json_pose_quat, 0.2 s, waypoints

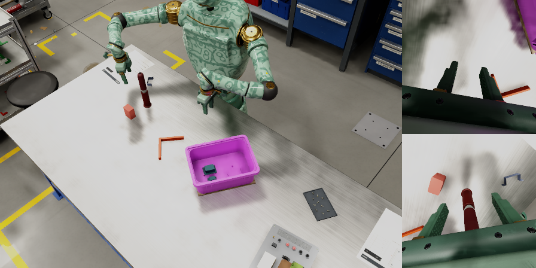R 476 -297 213, -9 1 -100, -88 -48 8, 80. L 428 190 172, 0 0 -100, 100 0 0, 41. Base. Camera 1486 947 1521, -51 -39 -76, -56 83 -6
{"right": {"position": [0.476, -0.297, 0.213], "rotation": [0.019, 0.858, -0.511, -0.043], "gripper": 0.080}, "left": {"position": [0.428, 0.190, 0.172], "rotation": [0.002, -0.707, -0.707, 0.000], "gripper": 0.041}, "base": [0.000, 0.000, 0.000]}

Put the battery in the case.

{"right": {"position": [0.498, -0.288, 0.206], "rotation": [0.028, 0.758, -0.650, -0.039], "gripper": 0.084}}
